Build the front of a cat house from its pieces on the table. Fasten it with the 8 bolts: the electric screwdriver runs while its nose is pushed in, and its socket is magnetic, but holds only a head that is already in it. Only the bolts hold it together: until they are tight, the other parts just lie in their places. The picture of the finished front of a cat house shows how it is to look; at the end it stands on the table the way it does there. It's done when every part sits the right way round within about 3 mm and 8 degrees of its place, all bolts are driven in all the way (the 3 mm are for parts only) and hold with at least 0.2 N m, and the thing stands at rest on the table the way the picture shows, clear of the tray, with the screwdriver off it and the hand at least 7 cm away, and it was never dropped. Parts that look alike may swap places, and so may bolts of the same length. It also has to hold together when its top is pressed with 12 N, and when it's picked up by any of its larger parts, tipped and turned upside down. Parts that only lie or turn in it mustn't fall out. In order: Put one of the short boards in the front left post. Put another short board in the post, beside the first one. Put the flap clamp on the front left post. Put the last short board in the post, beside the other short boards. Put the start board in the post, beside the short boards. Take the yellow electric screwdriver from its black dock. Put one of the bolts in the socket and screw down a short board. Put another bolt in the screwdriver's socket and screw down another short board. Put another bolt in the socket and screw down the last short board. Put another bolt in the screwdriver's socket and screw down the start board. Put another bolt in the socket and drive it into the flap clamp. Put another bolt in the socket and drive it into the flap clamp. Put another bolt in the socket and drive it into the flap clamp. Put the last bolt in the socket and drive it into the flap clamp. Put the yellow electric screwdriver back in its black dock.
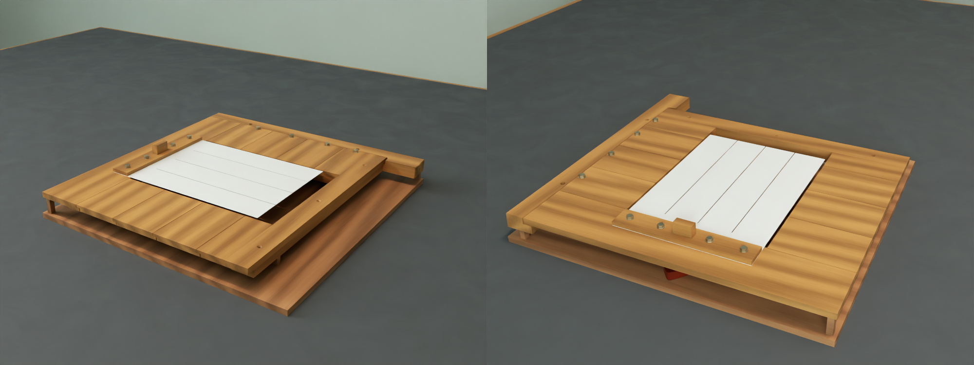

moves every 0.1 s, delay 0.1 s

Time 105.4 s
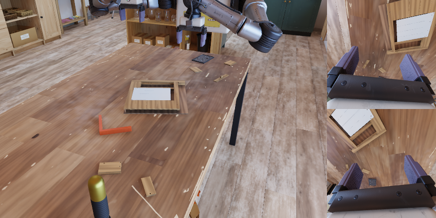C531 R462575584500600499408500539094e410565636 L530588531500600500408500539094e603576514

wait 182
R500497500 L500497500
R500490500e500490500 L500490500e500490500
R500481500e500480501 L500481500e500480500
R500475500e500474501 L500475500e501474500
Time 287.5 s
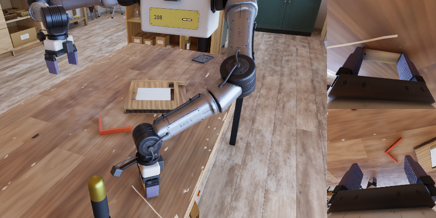C531 R408595479499600500537501593094e368554550 L489664400500600499470501595079e556581428

hold
L500500500500500500497
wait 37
L500498500
L500494500
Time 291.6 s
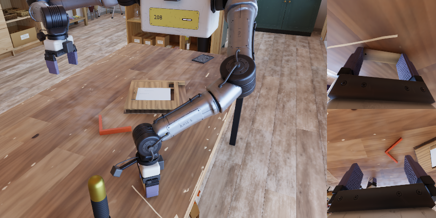C531 R408595479499600500537501593094e368554550 L489664400500600499470501595076e557581428

L500488502500503500500
L499482506500507500500
L498480515500514500500e509486492
L498481526500524500500
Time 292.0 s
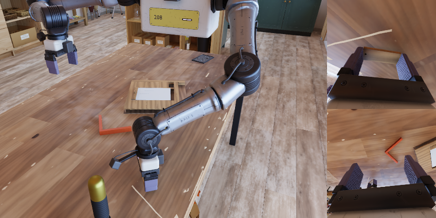C531 R408595479499600500537501593094e368554550 L489657403500600499482501598076e560577426

L498484536500533500500
L500487542500537500500
L499489544500539500500e505490495
L497489544501540500500
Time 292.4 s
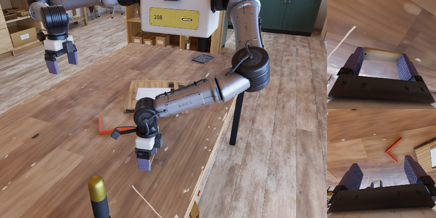C531 R408595479500600500537500593094e368554550 L488650420499600498535502594076e564573423

L496490544501540500500
L497492544500540500500
L499493544500539500500
L499493544501539500500e487491498
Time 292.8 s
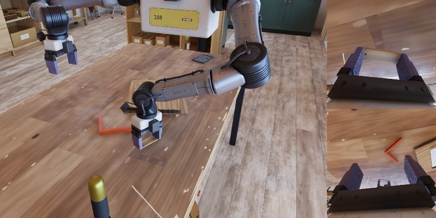C531 R408595479499600500537501593094e368554550 L487647439499600499583502556076e561570423

L498493543500540500500
L497495543500539500500
L497496545501539499500
L497497545501539499500
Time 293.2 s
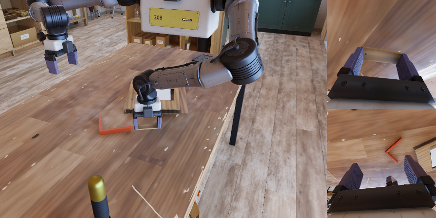C531 R408595479499600500537501593094e368554550 L486644458499600500600501499076e553567423

L496497544500539500500
L496496544500540500500
L497498544501540500500
L498500544501539500500
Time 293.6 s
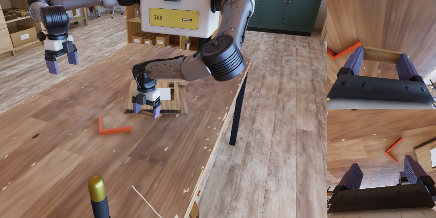C531 R408595479499600500537501593094e368554550 L484643478499600500581501441076e539566426

L499501545500539500500e462496515
L498502544500539500500
L498501542501538500500
L499500538501537500500
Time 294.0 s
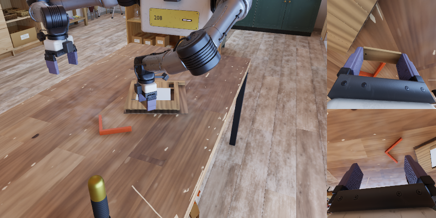C531 R408595479499600500537501593094e368555550 L483644497499600501534501406076e522564433

L499500532500531500500e479507518
L498501523500521500500e492518514
L499502514500512500500e499516508
hold
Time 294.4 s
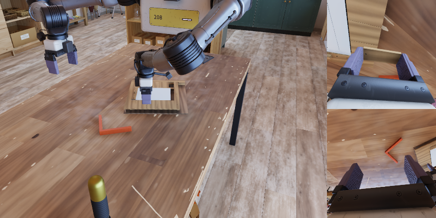C531 R408595479499600500537500593094e368554550 L482644508500600501499501400076e516569439

L500500501
hold
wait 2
B498500500
B491500500
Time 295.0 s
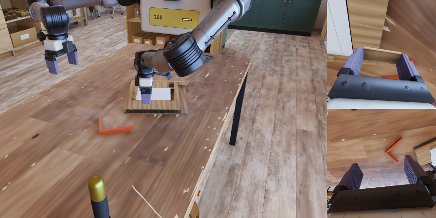C531 R408595479499600500537501593094e368554551 L482644508500600501498501400076e517569440

B479500500
B466501500
B456502501
B448501501
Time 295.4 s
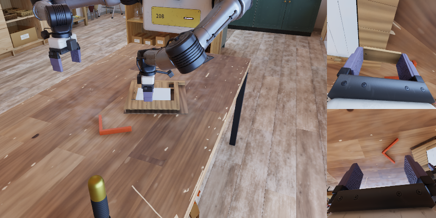C531 R412595488499600500537501593094e374554563 L486644518500600501499501400076e522569452

B442501500
B437502500
B436502501
B438502501
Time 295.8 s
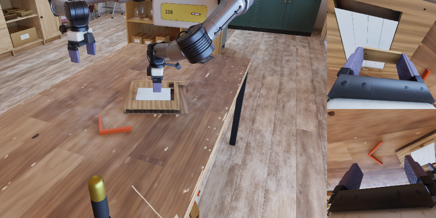C531 R423595513499600500537501593094e384554587 L496644542500600501499501400076e533569477

B442502501
B448501500
B457501500
B467501500
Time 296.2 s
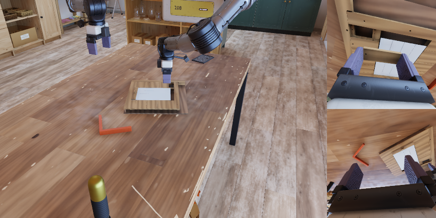C531 R433595536499600500537500593094e393554609 L506644565500600501499501400076e542569499

B478501500
B490501500
hold
hold
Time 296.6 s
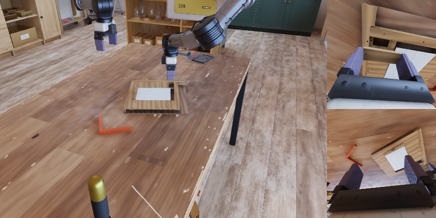C531 R436596543499600500537500593094e396554614 L510644573500600501499501400076e544569504

hold
hold
hold
hold
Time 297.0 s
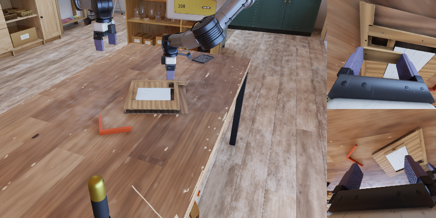C531 R436595542499600500537501593094e395554614 L509644572500600501499501400076e544569504

hold
hold
hold
hold
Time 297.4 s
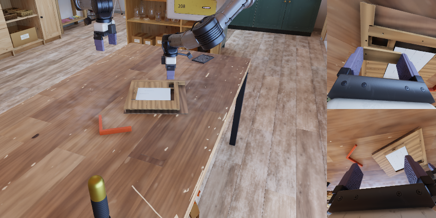C531 R436595543499600500537501593094e396554614 L509644572500600501499501400076e544569504

hold
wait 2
L501506500e504508501
L502516501e511521503
L502518501500501500500e512523504
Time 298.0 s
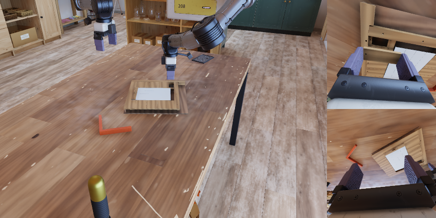C531 R436595542499600500537501593094e396554614 L509646572500600501499501400076e546573505

L502510500
hold
hold
hold
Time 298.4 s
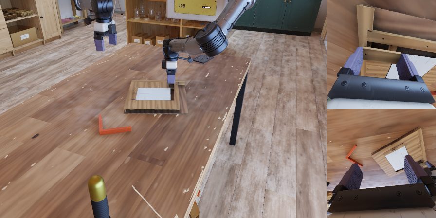C531 R436595542499600500537501593094e396554614 L510650572500600501498501400076e548576505

hold
hold
hold
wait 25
L499502500
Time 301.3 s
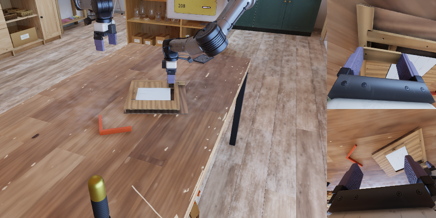C531 R436595543499600500537501593094e396554614 L510650572500600501498501400076e548576505

L498508499
L497512499500499499500
L498513498
L499511499
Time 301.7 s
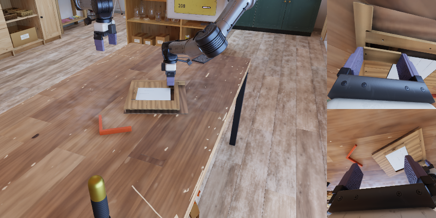C531 R436595543499600500537501593094e396554614 L509654572501600501499501400076e548579506

L500508499
L500504500
L500502500
L500501501
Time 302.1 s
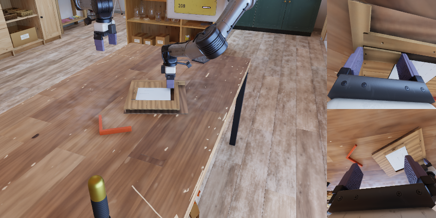C531 R436595543499600500537501593094e396554614 L509657572501600501499501400076e548580507

L501500501
L502500501
Le505507500
L500501500e508510500
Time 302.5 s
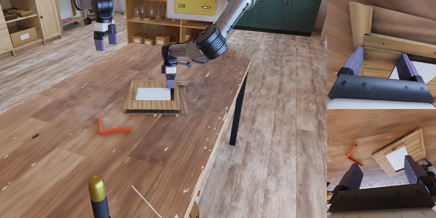C531 R436595542499600500537501593094e396554614 L509657572500600501499501400076e549581507

Le508510501
L500502500
hold
hold
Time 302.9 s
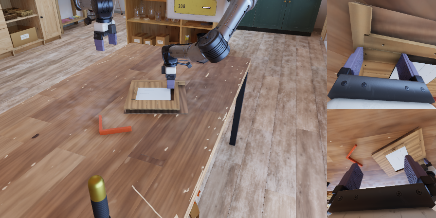C531 R436595543499600500537501593094e396554614 L510657572500600501499501400076e551584507

hold
L500501501500500500509
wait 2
L500501500
hold
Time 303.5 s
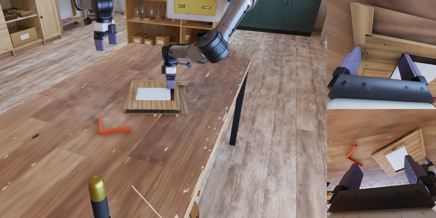C531 R436595543499600500537501593094e396554614 L509657572500600501499501400085e551584508

hold
hold
hold
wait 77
R502500496500499500478 L501498500
